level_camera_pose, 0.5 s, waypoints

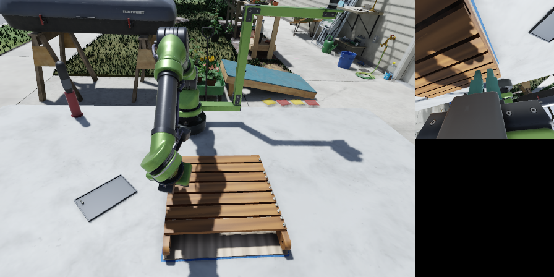R -68 457 428, 1 82 58, -99 -8 12, 11. Camera 551, 3 60 80, 100 -5 0
R483614357501582558401492512011

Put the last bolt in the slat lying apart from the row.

R456618353464563569408489463011
